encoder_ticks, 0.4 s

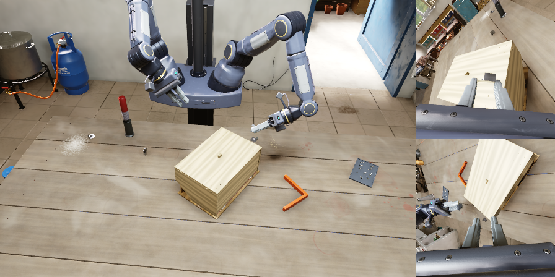R joints -42 30 -34 96 38 61 -7, 457 1 373, 0 60 -80, 0 -80 -60, 18. L joints 24 39 -23 97 48 80 -20, 415 287 224, 13 -86 -48, -71 26 -65, 30. Torso joints 589. Base. Camera 1379 173 1033, -74 -6 -67, -9 100 1
1572,2384,1665,3139,2479,2741,1964,18,2323,2493,1789,3157,2597,2960,1815,30,589,0,0,2048

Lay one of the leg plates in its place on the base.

1571,2386,1667,3138,2480,2740,1965,18,2226,2536,1818,3175,2696,3016,2112,0,589,0,0,2048
